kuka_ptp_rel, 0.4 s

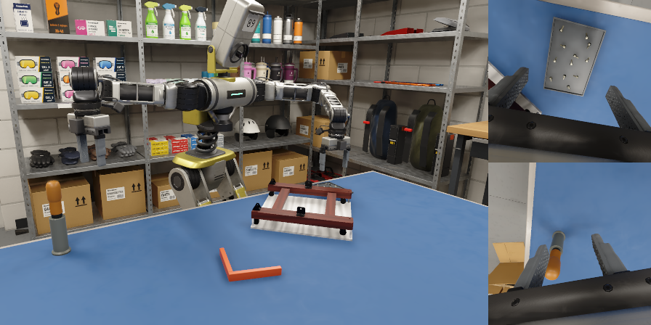R joints 81 120 -73 86 -86 100 -128, 148 -660 252, 1 1 -100, 100 9 1, 61. L joints 88 44 -101 97 87 -78 28, 460 202 102, -1 0 -100, 42 91 -1, 110. Torso joints 391. Base. Camera 1036 -1170 507, -58 77 -26, 80 60 1

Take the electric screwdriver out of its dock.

R: PTP_REL {A1 -2.59, A2 -3.33, A3 1.29, A4 -19.77, A5 -2.31, A6 -0.29, A7 -16.44}
R: GRIP(63.5)
L: PTP_REL {A1 0.59, A2 0.15, A3 0.26, A4 0.26, A5 0.47, A6 -0.62, A7 0.00}
SET_torso({t1 -5.7})
